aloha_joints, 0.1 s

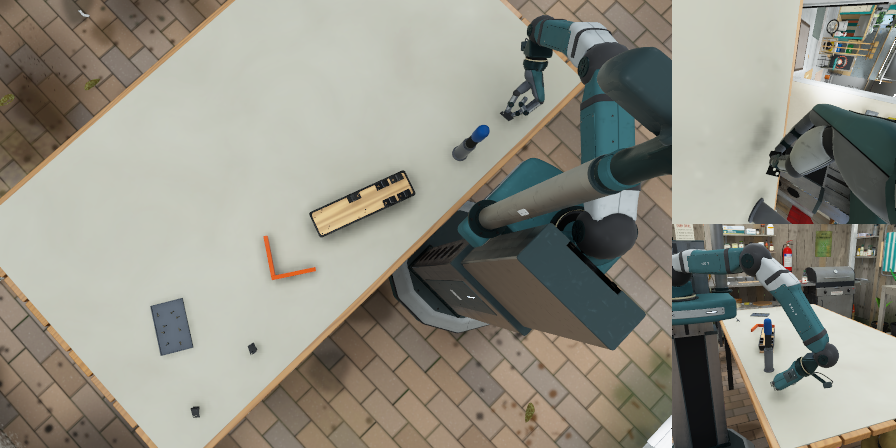R joints -45 78 68 88 106, 323 301 36, -79 3 -61, 11 -98 -19, 0, tips 15 36 124, 16 54 125, 7 44 67. Torso joints 710. Base. Camera -402 329 1386, 8 7 -99, 71 -70 1
[-0.781, 1.360, 1.183, 1.527, 1.844, 0.00, 0.015, 0.036, 0.124, 0.016, 0.054, 0.125, 0.007, 0.044, 0.067, 0.710, 0.000, 0.000, 0.000]

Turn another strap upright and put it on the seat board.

[-0.763, 1.363, 1.166, 1.527, 1.669, 0.00, 0.016, 0.040, 0.122, 0.017, 0.050, 0.123, 0.007, 0.044, 0.067, 0.710, 0.000, 0.000, 0.000]
